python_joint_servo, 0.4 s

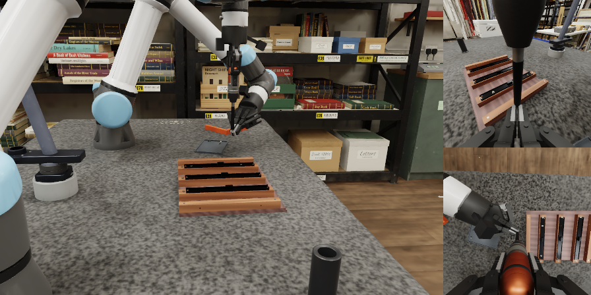R joints 47 36 54 90 90 45, 471 212 264, 0 -1 -100, 3 -100 1, 34. L joints -12 23 107 77 53 24, 485 230 104, -49 -72 -48, -82 57 0, 2. Camera 337 -841 379, 9 95 -30, 100 -9 1
right.servo_j([0.817, 0.627, 0.949, 1.576, 1.573, 0.785])
right.gripper.move(0.034)
left.servo_j([-0.217, 0.408, 1.867, 1.348, 0.934, 0.420])
left.gripper.move(0.002)

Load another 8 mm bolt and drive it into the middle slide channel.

right.servo_j([0.817, 0.627, 0.953, 1.580, 1.574, 0.481])
right.gripper.move(0.000)
left.servo_j([-0.218, 0.409, 1.864, 1.342, 0.933, 0.417])
left.gripper.move(0.000)
